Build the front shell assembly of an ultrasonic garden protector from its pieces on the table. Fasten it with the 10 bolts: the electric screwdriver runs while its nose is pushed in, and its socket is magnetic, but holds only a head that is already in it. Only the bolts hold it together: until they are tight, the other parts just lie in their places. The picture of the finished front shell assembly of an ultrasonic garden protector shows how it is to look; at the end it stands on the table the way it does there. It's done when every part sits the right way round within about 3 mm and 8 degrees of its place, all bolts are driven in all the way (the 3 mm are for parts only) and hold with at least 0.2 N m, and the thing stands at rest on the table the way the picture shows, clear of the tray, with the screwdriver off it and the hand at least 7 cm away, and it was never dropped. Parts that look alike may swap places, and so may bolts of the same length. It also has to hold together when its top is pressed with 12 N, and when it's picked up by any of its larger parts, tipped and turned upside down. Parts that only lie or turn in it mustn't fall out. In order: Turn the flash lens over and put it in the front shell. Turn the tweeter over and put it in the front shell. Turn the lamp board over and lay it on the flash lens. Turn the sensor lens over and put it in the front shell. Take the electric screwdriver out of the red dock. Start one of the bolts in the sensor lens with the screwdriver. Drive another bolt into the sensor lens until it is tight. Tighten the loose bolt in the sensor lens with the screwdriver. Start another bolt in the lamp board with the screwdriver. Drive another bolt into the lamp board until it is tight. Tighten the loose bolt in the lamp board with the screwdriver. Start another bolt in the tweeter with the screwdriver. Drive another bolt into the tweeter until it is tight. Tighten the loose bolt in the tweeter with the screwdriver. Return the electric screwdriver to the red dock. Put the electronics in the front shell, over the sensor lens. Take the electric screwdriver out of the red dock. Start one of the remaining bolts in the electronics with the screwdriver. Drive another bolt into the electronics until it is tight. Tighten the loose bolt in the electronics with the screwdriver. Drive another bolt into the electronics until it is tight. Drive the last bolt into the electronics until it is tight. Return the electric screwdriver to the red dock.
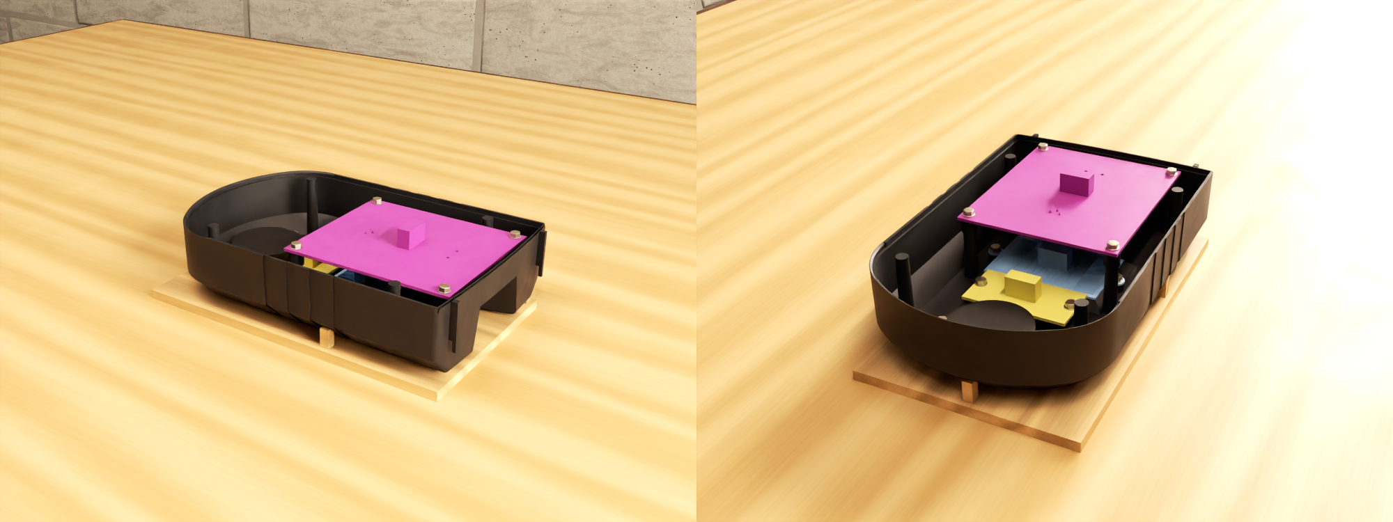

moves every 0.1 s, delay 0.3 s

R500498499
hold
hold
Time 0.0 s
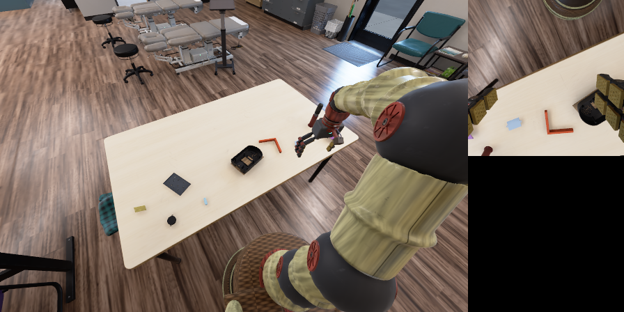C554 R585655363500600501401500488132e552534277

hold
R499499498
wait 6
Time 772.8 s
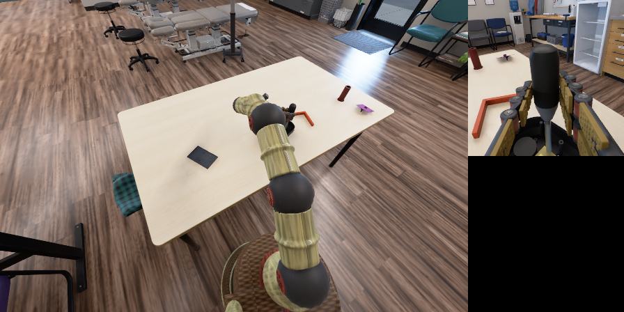C554 R574657431598519496496501400036e523591344

hold
hold
hold
hold
hold
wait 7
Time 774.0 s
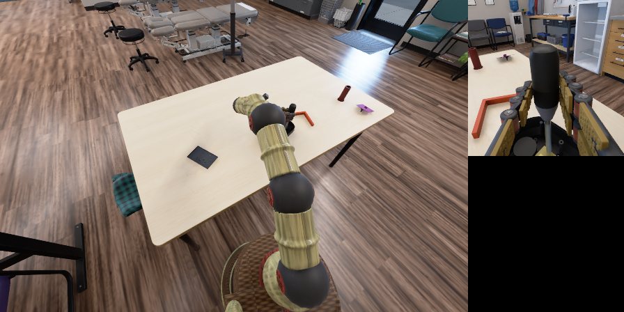C554 R574657431598518496496501400036e523591344

hold
hold
hold
hold
hold
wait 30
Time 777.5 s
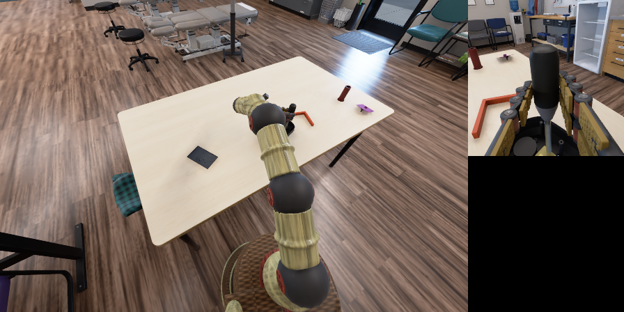C554 R574657431598519496496501400036e523591344

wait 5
R501498498
R501500498
R501501499
R501502499
hold
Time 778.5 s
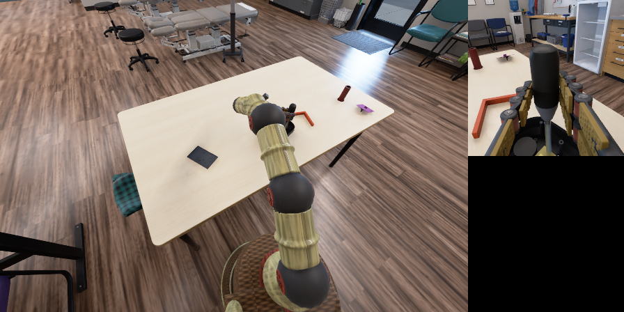C554 R574657431598519496496501400036e523591344

R501502499
hold
hold
hold
hold
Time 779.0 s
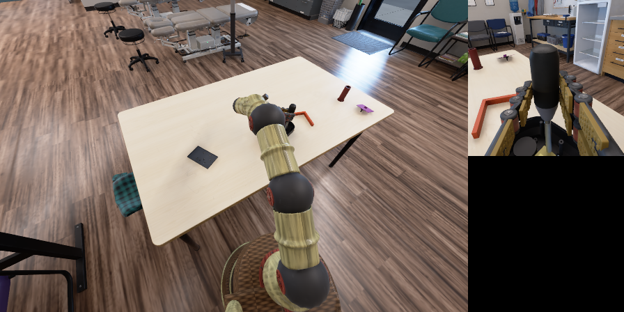C554 R575657431598518496496501400036e523592345

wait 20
R501502499
R501503499
hold
hold
hold
hold
hold
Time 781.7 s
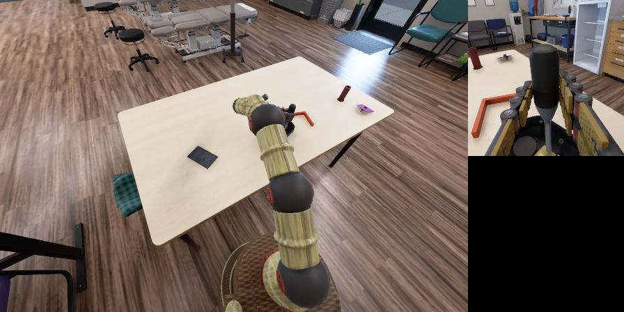C554 R574658431598518496496501400036e523592345

hold
hold
hold
hold
hold
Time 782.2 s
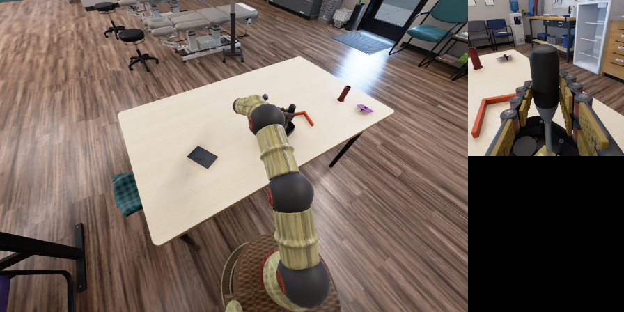C554 R574658431598518496496501400036e523592345

hold
hold
hold
hold
hold
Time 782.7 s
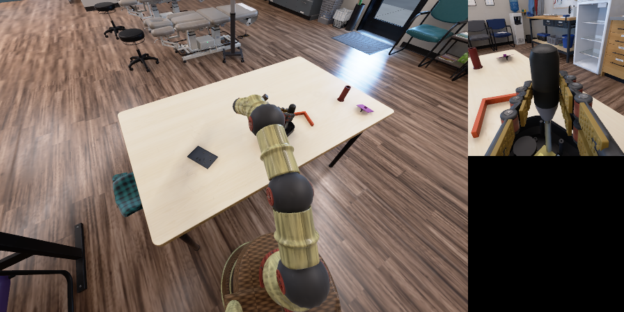C554 R574658431598518496496501400036e523592345

hold
hold
hold
hold
hold
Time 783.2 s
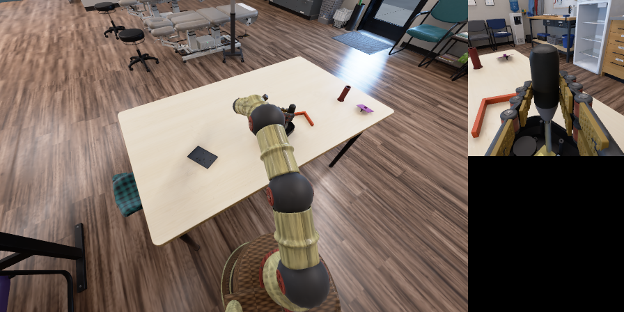C554 R574658431598518496496501400036e523592345

hold
hold
hold
hold
hold
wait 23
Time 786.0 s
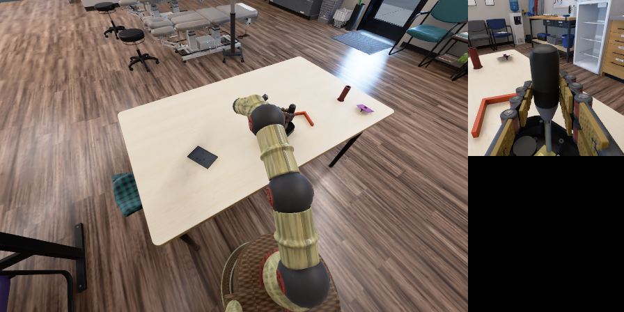C554 R574658431598518496496501400036e523592345

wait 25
R501500498
R502498499
R504497499500500503500
R508498498500500506500
R513499497501500510500
R518499497501500513500
R523500498501500517500
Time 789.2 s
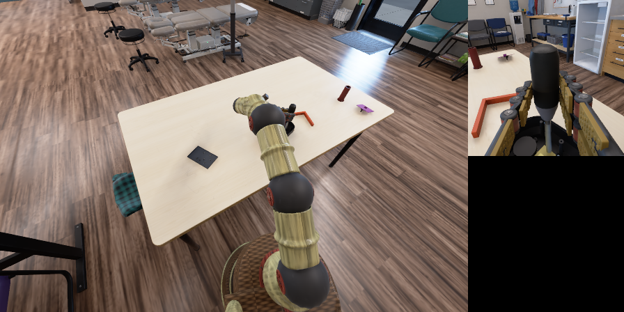C554 R575658431598519496496501400036e523592344

R525501498500500518500
R525503498500500518500
R525504498501500518500
R522504498501500516500
R519504498501500513500
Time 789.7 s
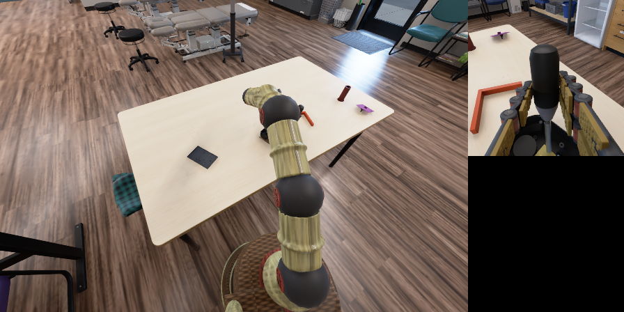C554 R583659430590543496495501400036e531581340

R513503499501500509500
R509501499501500507500
R506495498
R506488498
R508479498
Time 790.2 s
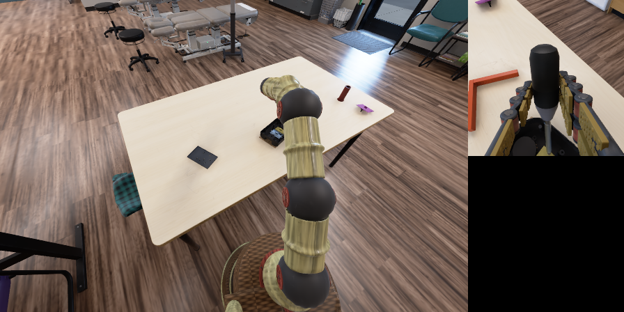C554 R593662430576565496495501400036e540574336

R511472498500500500500
R512472499
R510477499
R502487497501501500500
R493493496502503501500
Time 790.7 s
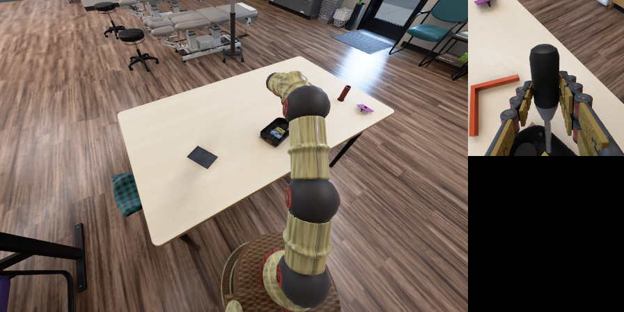C554 R597656429574568497495501400036e543570333

R481495493506506504500
R470494490509510507500
R460492486512515509500
R453493483514518510500
R448494483514520511500
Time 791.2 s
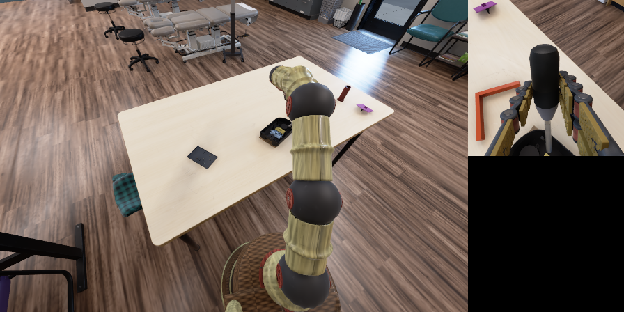C554 R597651428572570496491504401036e543567331

R446494483514522512500
R445494483513523513500
R446495483512523512500
R446496482511524512500
R446496481510525512500
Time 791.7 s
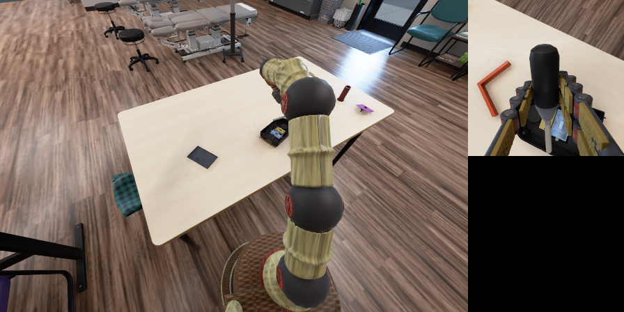C554 R573649422557582495459523412036e538560325

R446497481509525512500
R446498482508525512500
R446499482506525512500
R447499482505526511500
R447501482504527511500
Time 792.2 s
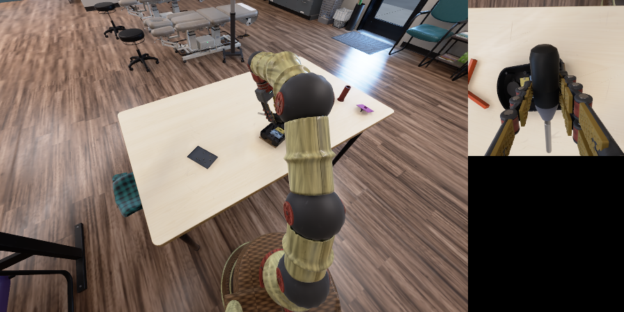C554 R545648413537593493423527442036e532554318

R446503482503527511500
R446503482502527511500
R446503481501527511500
R447504482500527511500
R447505482499527511500
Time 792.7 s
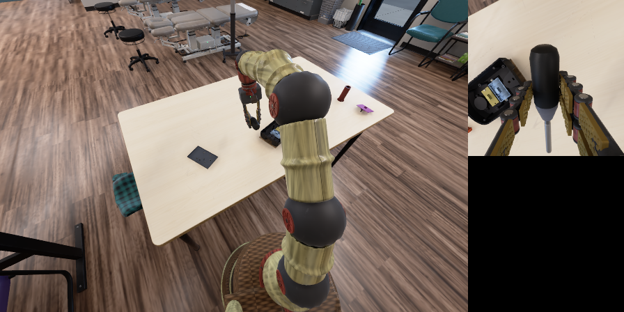C554 R518649405516598490402514485036e528551313

R447507483497527511500
R447508483496527511500
R447509483495526510500
R447509482494526510500
R447509482492526510500
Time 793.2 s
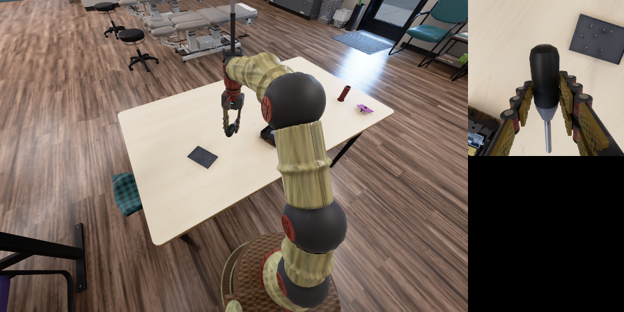C554 R490652397494599488405498531036e524550310

R447510482491526510500
R448510483490526510500
R449510484490525509500
R452510484490523509500
R455510485490521508500
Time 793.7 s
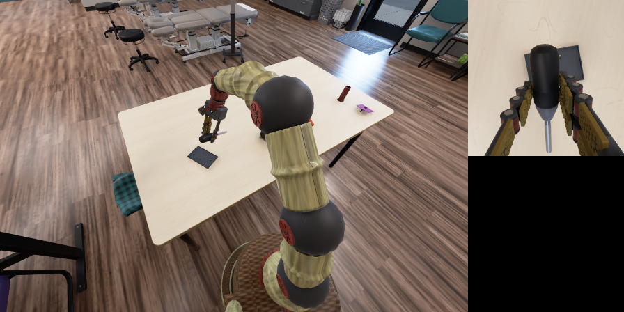C554 R463658389472595484429490570036e519551309

R464510487491517507500
R473510491492513506500
R484508494495508504500
R493506497
R499502499
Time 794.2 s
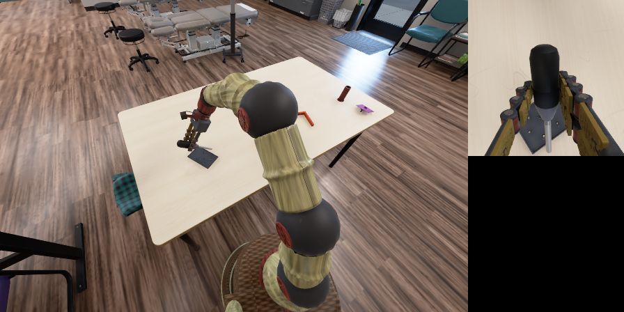C554 R441664382455588483459496591036e513554309

hold
hold
hold
hold
R501497499
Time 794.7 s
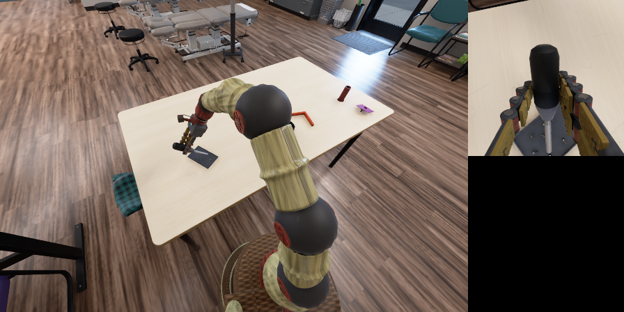C554 R435668380450585483468500595036e511556310

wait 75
R502498499
R502499499
R503501499500499501500
R504502499
R504503500500499500500
R503502500500499500500
R502502500
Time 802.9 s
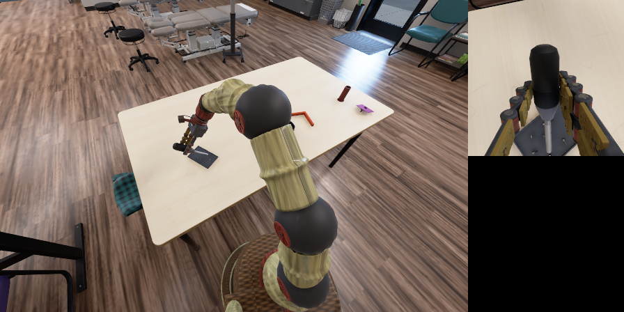C554 R435669380449584482467500594036e512556311

R502502499
R502502499
R502501499
R502501499
R501501499
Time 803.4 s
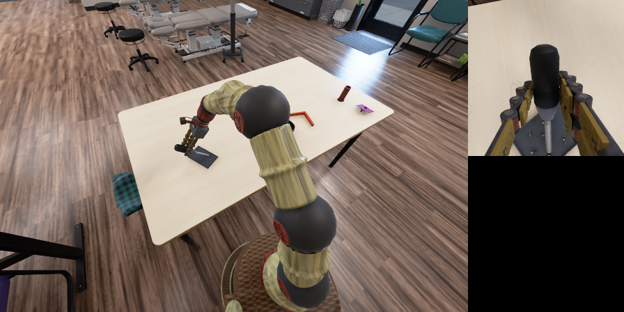C554 R436672380449584482466500594036e511557312

R501497499
hold
hold
hold
hold
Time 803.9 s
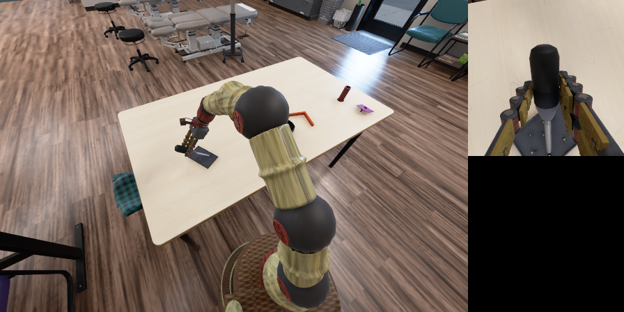C554 R436673380450585482466500594036e511557312

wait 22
R503495499
R504494500
R505494501
R505495501
R505497501
R505499501
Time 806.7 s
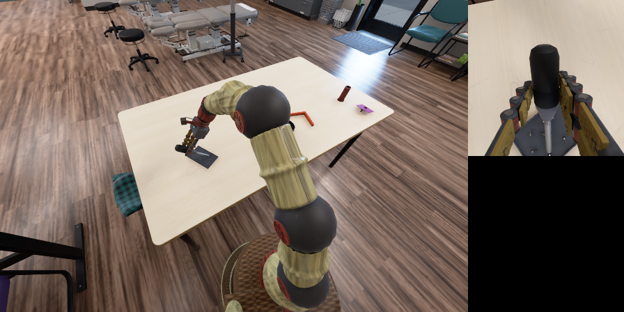C554 R437672381449584482466500594036e512557312

R505500501
R505500501500501500500
R504500502500503500500
R503500505500507500500
R503499509500512500500
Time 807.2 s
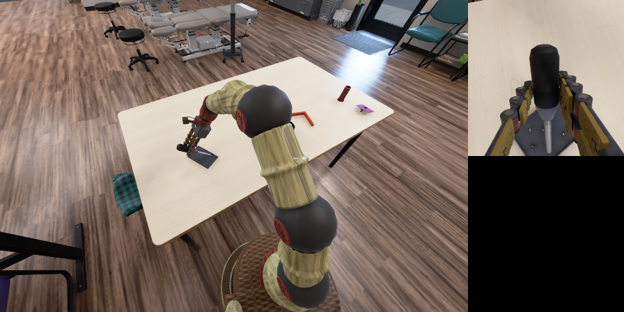C554 R439672381449584482466500594036e513557313

R503499511500515501500
R504498512500517501500
R505498512500517501500
R505498513500517501500
R505498511500515501500
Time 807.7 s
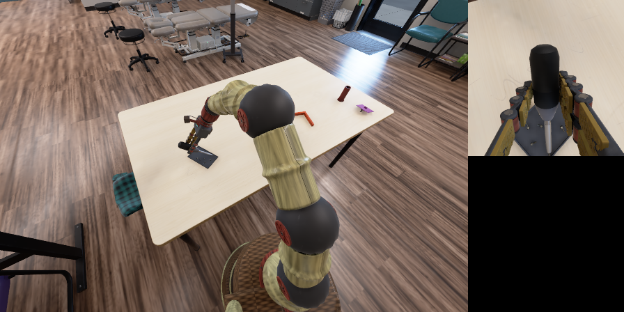C554 R440673385448585489481500598036e514556311

R504498509500512501500
R503498505500508501500
hold
hold
R501498499
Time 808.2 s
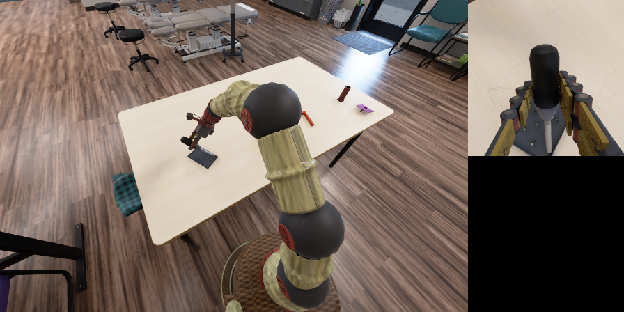C554 R442673392447585504507501600036e515554309

hold
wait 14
R502498501501502501500
R503498503501505501500
R504498505500508501500
R505498507500509501500
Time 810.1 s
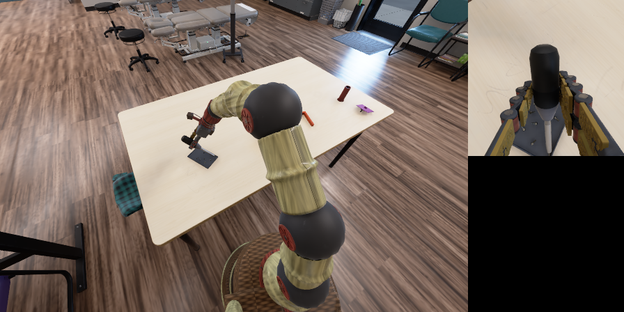C554 R442673392447585505511501599036e515554309

R505497507500508501500
R505496504501506501500
R505495501
R505495498501501501500
R504495498
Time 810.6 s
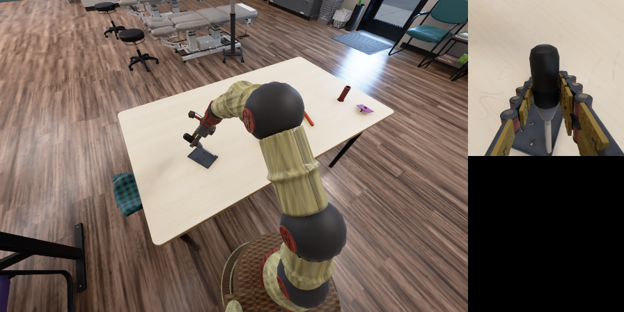C554 R444673396448585512524501597036e516553308

R503496498500500500500
R500498499499500498500
R497501500499500496500
R494503500499500494500
R494504500499500493500
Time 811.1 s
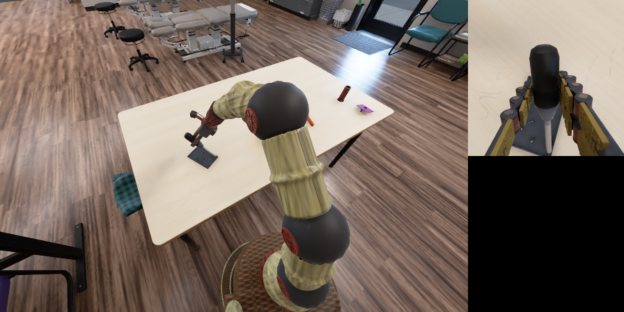C554 R445672395448584514526500597036e517552306

R495504500498500493500
R495504500498500493500
R495504500499500493500
R495504500499500493500
R495504500499500494500
